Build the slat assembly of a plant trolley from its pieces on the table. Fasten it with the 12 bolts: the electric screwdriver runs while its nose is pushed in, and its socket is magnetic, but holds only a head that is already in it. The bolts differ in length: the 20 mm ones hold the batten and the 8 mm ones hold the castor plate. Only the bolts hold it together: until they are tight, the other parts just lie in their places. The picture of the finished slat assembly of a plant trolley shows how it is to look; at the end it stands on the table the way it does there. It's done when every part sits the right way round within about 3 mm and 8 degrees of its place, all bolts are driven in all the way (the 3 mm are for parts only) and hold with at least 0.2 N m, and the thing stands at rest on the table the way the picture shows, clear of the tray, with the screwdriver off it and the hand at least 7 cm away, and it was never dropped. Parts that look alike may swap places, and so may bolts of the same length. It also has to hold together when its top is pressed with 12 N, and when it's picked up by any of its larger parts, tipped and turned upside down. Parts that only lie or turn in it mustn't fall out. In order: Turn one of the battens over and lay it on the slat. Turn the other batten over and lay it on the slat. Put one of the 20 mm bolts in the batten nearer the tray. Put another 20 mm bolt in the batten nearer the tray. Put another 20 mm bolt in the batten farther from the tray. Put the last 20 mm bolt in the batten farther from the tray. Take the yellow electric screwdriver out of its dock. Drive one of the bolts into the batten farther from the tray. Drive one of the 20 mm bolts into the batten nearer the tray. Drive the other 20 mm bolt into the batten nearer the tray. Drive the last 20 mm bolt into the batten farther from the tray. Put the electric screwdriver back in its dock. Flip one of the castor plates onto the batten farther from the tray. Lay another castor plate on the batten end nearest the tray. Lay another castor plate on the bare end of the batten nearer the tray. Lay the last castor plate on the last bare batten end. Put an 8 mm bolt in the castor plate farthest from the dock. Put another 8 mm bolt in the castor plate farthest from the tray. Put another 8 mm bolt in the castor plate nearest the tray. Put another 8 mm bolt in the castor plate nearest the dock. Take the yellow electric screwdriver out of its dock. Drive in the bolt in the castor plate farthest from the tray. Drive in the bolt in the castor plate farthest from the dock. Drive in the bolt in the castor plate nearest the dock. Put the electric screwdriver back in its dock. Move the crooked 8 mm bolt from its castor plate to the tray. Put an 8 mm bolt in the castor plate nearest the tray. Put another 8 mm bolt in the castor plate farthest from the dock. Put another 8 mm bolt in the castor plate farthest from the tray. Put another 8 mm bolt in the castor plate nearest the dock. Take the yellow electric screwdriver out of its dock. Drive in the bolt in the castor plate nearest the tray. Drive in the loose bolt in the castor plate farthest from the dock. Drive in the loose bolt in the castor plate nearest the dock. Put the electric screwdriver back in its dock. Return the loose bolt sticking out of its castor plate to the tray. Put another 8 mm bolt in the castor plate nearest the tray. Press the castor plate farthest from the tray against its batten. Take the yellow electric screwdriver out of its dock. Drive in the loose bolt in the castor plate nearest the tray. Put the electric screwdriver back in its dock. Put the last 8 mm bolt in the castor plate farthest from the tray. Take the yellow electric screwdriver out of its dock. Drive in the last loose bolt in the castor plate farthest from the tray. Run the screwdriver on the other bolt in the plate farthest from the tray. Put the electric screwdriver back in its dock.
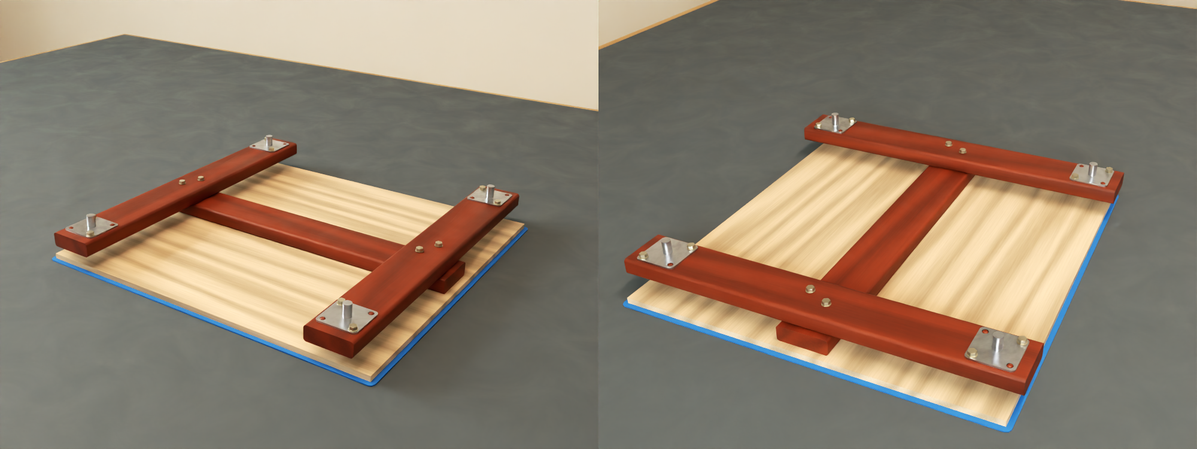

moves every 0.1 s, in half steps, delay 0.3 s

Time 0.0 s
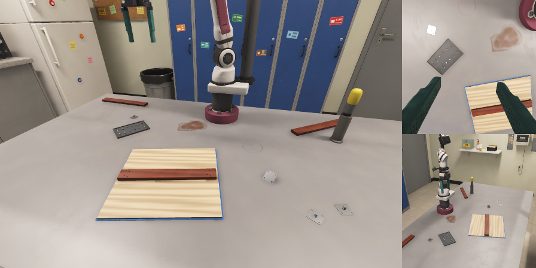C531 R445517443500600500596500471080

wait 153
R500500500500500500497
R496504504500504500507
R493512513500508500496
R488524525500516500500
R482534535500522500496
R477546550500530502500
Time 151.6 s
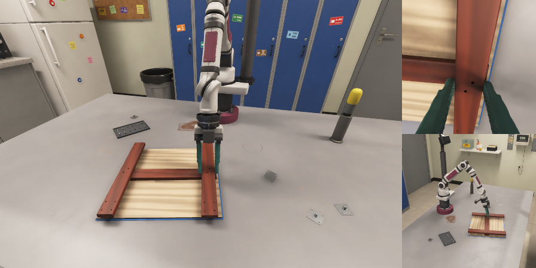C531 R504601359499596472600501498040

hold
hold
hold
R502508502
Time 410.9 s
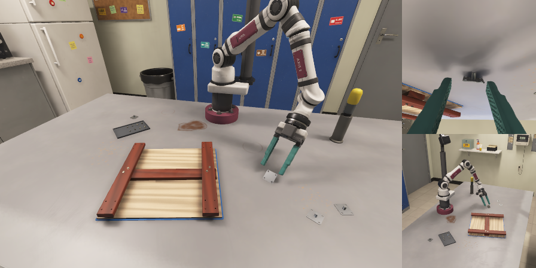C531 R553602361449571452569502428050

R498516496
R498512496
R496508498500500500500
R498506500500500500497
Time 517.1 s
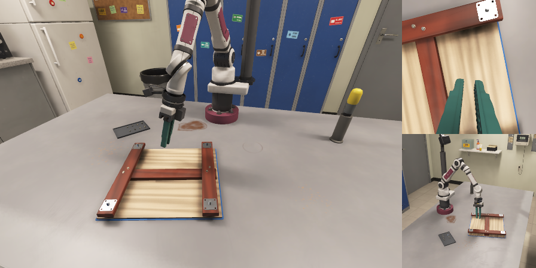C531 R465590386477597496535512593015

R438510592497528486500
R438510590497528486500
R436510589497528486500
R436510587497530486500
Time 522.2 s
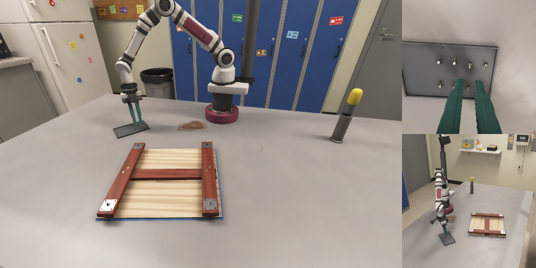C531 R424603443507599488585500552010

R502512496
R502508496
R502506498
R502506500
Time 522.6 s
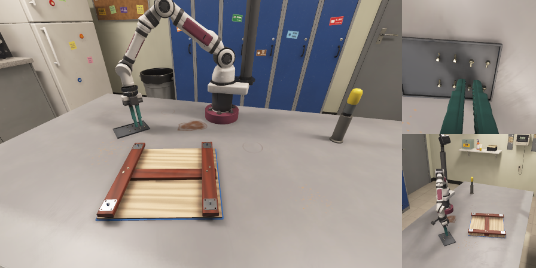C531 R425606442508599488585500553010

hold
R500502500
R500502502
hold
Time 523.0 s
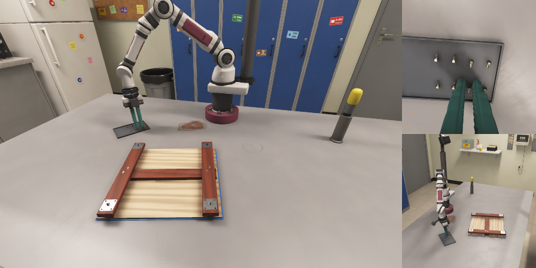C531 R426607442508599488585500553010

hold
R498502500500498500490
hold
R500502500500500500500
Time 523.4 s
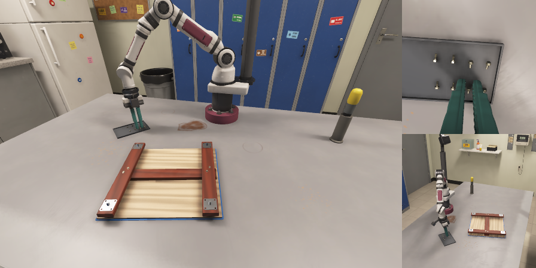C531 R426607442508599488585500553010

hold
hold
hold
hold
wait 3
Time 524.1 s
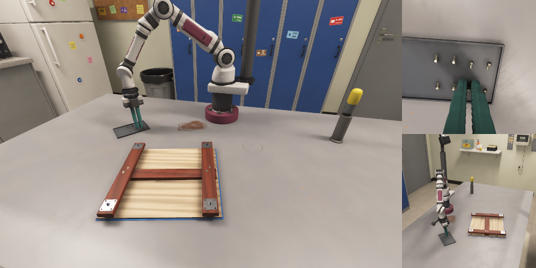C531 R425607442507599488585500553006

hold
hold
hold
hold
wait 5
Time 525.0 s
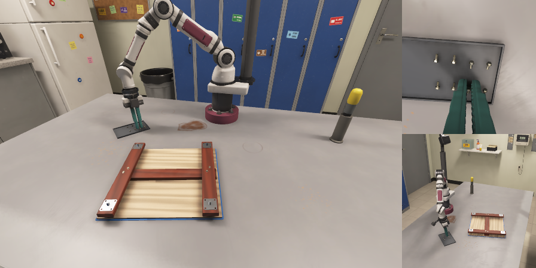C531 R425607442507599488585500553006

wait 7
R500500500
R502496502
R502490500500502498500
R501480492500506496500
R503474484501512492500
R504472474505522486500
R506472464507530479500
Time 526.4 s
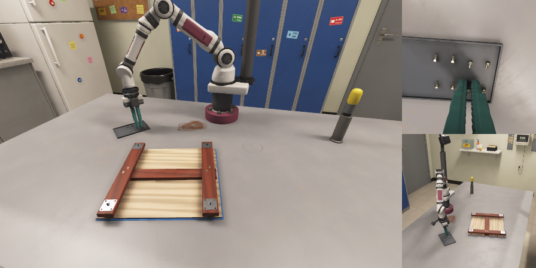C531 R426606442508599488585499552006

R509476455508540473500
R512482447510546469500
R514486441512552467500
R516488437512554467500
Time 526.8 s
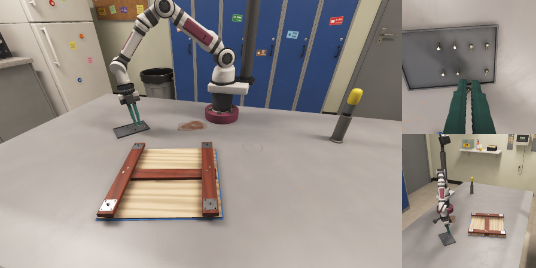C531 R426600435518598490593487536006

R514488435512554467500
R512488435512554465500
R511490433510554465500
R511490429510554467500
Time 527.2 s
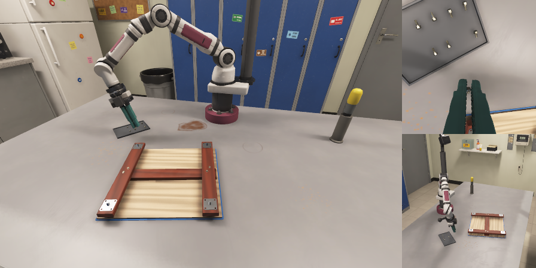C531 R429596422536592488593463497006

R511490427512556467500
R509492427512556465500
R509490429510554465500
R509488429510554467500
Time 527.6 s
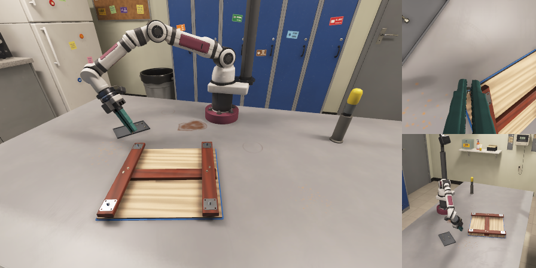C531 R431594410550584480576446463006

R507490429510556467500
R505490429510556467500
R505492431510554467500
R503494432510554465500
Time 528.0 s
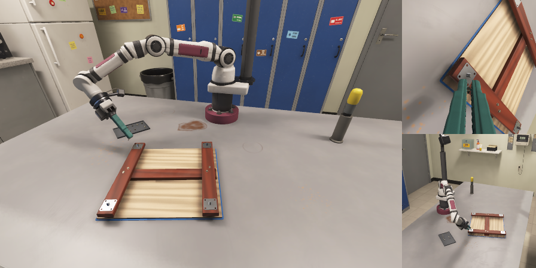C531 R433592395559573466540437433006

R501498430510556465500
R499498428510556467500
R499494428512556467500
R499492430512556467500
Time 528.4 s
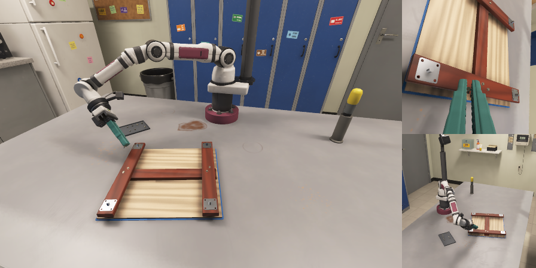C531 R435590380559562448494439421006

R499494432512556469500
R497494432512556469500
R495496430512556467500
R493500430514556467500
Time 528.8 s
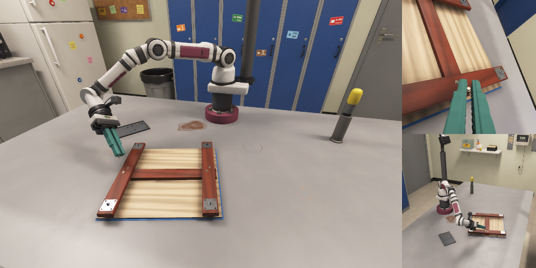C531 R435589365550553431449454427006

R494504436514556469500
R494510446512552471500
R497518458508542475500
R498524470507534481500
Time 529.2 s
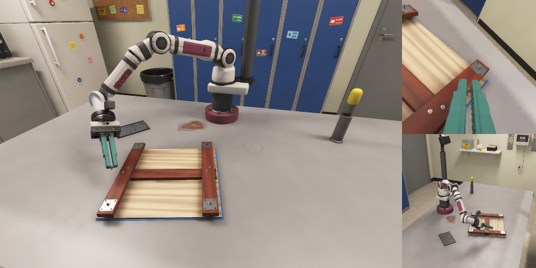C531 R435588348530551419413480455006

R499524480507524487500
R497522488505516492500
R498516496
R498512500
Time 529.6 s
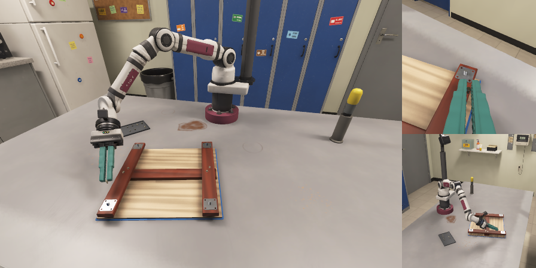C531 R434591340517551416402497479006

R500506500
R500502500
hold
hold
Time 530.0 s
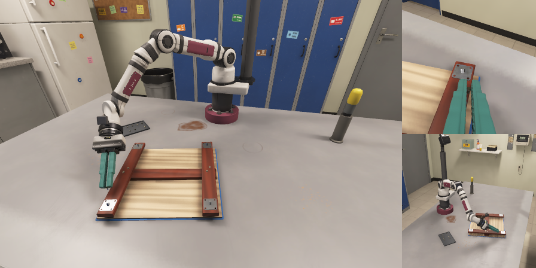C531 R434595338513553416401501486006

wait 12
R502500496
R503500490
R505502484
R504502478
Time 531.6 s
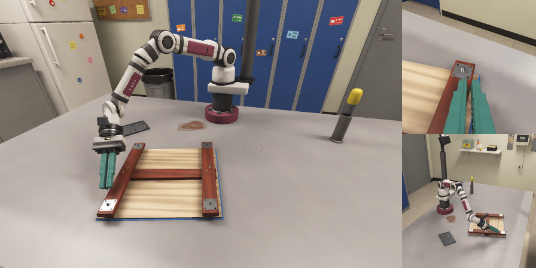C531 R434595338513553416401501486006

R504502474
R504502474
R503502480
R501502486
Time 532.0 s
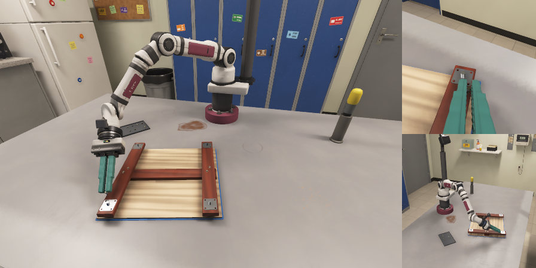C531 R435596334513553416401501485006

R501502492
R500502496
R500504500
hold
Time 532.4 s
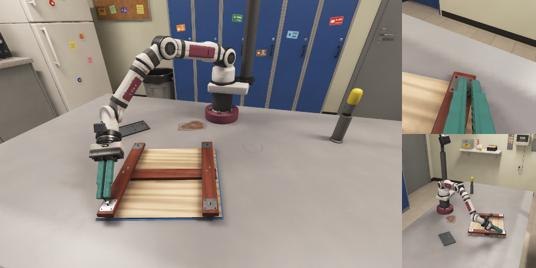C531 R436596330513553416401501486006

R500502500
R500502500
R502504500
hold
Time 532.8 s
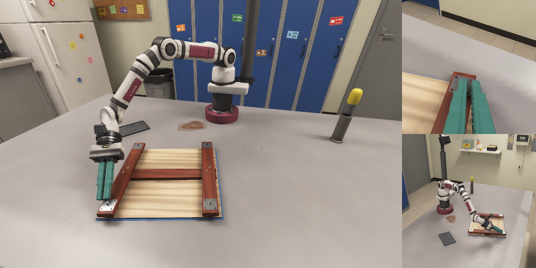C531 R436597330513553416401501486006

R500502500
R500502500
hold
hold
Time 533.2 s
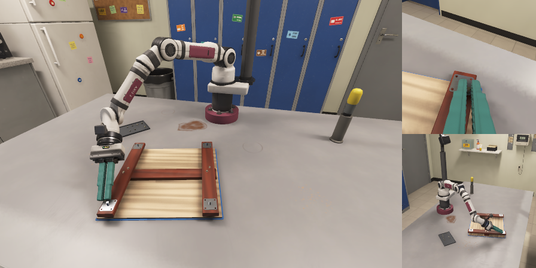C531 R436597330513553416401501486006

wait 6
R500502502
R500504504
R500504502
hold
hold
hold
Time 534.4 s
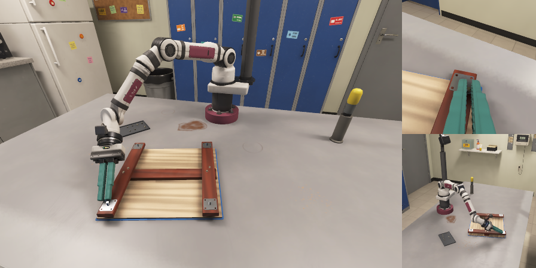C531 R436598331513552416401501486006

R500504500
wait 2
R502504500
hold
R502504498
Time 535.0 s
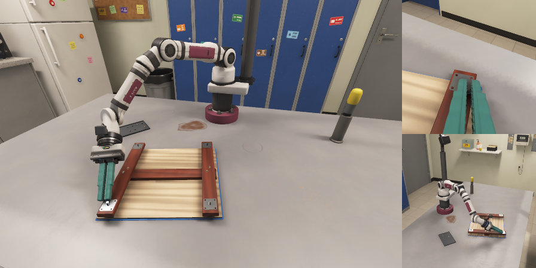C531 R436598331513552416401501486006

hold
hold
R500504498
hold
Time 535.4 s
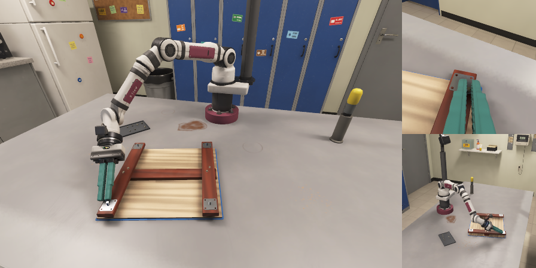C531 R436598331513553416401501486006

hold
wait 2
R500506498498500500500
R500506498494500500500
R500506500490500499500
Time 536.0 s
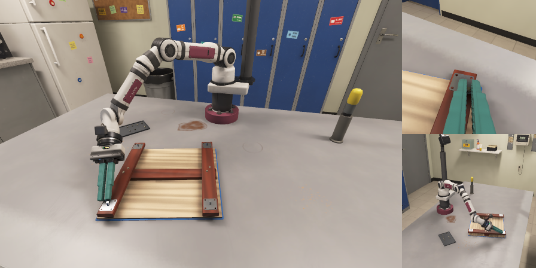C531 R436598331513553416401501485006

R502504500488500499500
R502504500488500499500
R502504500490500499500
R500504500492500499500
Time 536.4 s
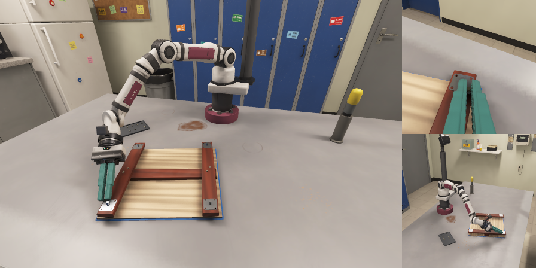C531 R436598331513546412401501485006

hold
hold
hold
hold
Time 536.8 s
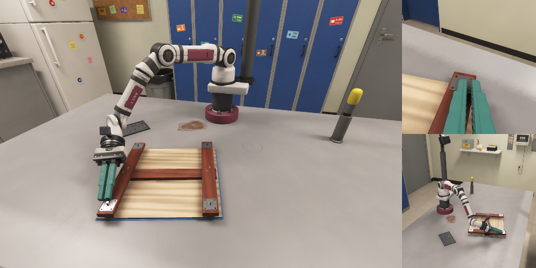C531 R436598331514540409401501485006

hold
hold
hold
R502504500500500500515
R502504500500500500506
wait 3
R500496500
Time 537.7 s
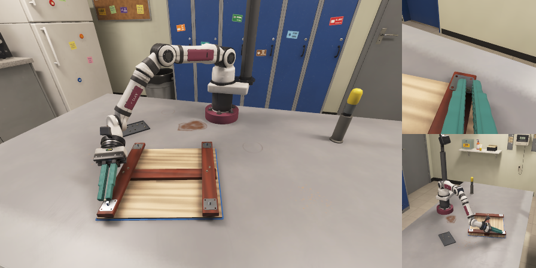C531 R436598331514540409401501485014

R498490502502500500500
R499486510506500502500
R497486518510500501505
R496488524516500503500
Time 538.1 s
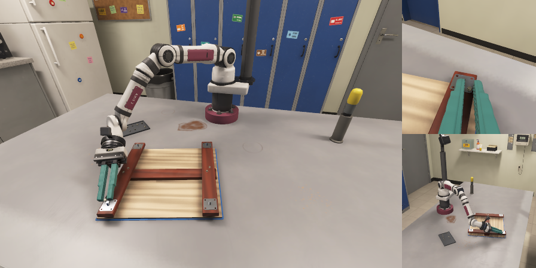C531 R436598331514540409401501485012

R496490526516500503500
R498492522512500501497
R499496514508500499500
R499498508506498502500
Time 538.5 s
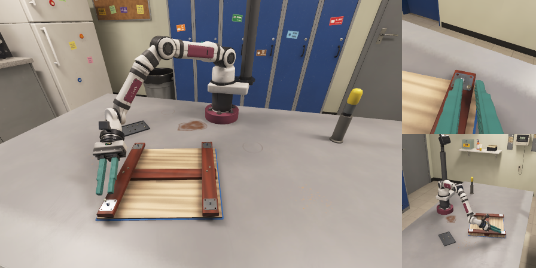C531 R435595334513546412401500486017

hold
hold
hold
hold
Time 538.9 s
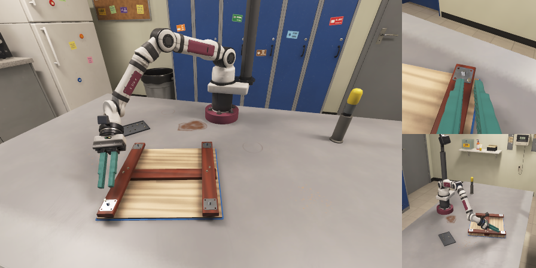C531 R435594338512552416401500486014

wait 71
R500496502
R500490504
R497486516504500500500
R492484531510498501500
R489484549516494505500
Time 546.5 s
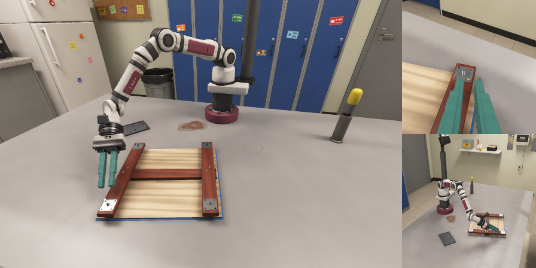C531 R435593338513553416401500485014

R487488567521492507500
R484494585527492508500
R479500602533490512504
R474508614537490512500
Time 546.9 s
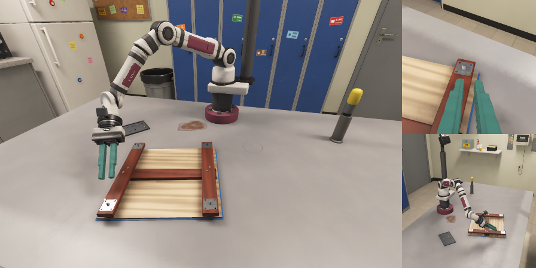C531 R433590346513560421401499483014

R472514618539490511500
R472514620539490511497
R474510624539490511500
R474508622539490511500
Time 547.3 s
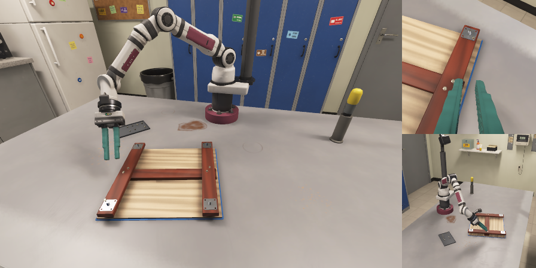C531 R429590369512577437403496476018

R474510618539490511500
R472512616539490511500
R468508618539490511500
R466510621539490511500
